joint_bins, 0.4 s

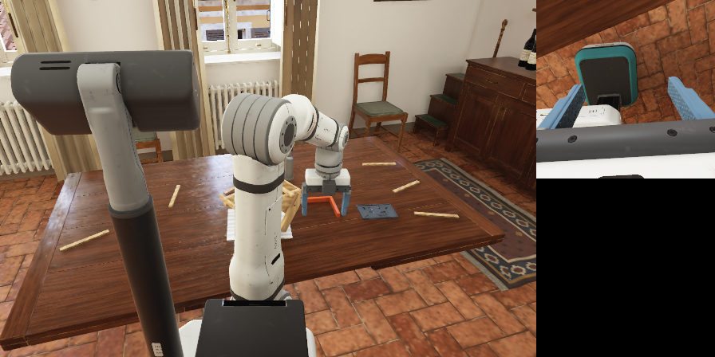R joints 29 -4 122 0 62 -29, 372 -169 300, 0 0 -100, 0 -100 0, 98. Torso joints 455. Base. Camera -437 -22 874, 86 1 -50, 1 -100 0

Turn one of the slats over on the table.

91 120 142 128 122 153 115 128 128 128 128
